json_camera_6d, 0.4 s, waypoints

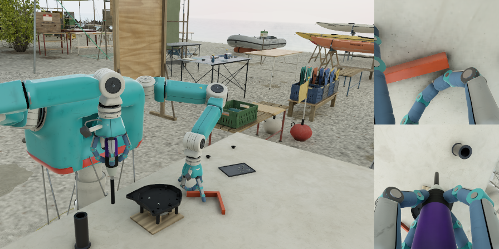R -209 96 888, -4 95 32, -26 -32 91, 28, tips 0 -22 120, 20 0 119, 0 19 119, -21 0 120. L 16 269 1301, -5 95 32, -84 13 -52, 0, tips 0 5 111, 89 0 115, 0 -6 111, -89 0 115. Base. Camera 675, 5 -95 -32
{"right": {"position": [-0.209, 0.096, 0.888], "rotation": [-0.964, 0.049, -0.263, -0.265, -0.319, 0.910], "gripper": 0.028, "thumb": [0.000, -0.022, 0.120], "index": [0.020, 0.000, 0.119], "middle": [0.000, 0.019, 0.119], "ring": [-0.021, 0.000, 0.120]}, "left": {"position": [0.016, 0.269, 1.301], "rotation": [0.537, 0.296, -0.790, -0.842, 0.131, -0.523], "gripper": 0.000, "thumb": [0.000, 0.005, 0.111], "index": [0.089, 0.000, 0.115], "middle": [0.000, -0.006, 0.111], "ring": [-0.089, 0.000, 0.115]}, "base": [0.000, 0.000, 0.000]}

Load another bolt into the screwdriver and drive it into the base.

{"right": {"position": [-0.209, 0.095, 0.888], "rotation": [-0.964, 0.050, -0.263, -0.265, -0.318, 0.910], "gripper": 0.013, "thumb": [0.000, 0.003, 0.105], "index": [-0.014, -0.005, 0.092], "middle": [0.000, -0.011, 0.098], "ring": [0.014, -0.005, 0.092]}, "left": {"position": [0.017, 0.256, 1.296], "rotation": [0.537, 0.295, -0.790, -0.842, 0.131, -0.523], "gripper": 0.000, "thumb": [0.000, 0.003, 0.108], "index": [0.082, 0.000, 0.119], "middle": [0.000, -0.001, 0.107], "ring": [-0.088, 0.000, 0.115]}, "base": [0.000, 0.000, 0.000]}
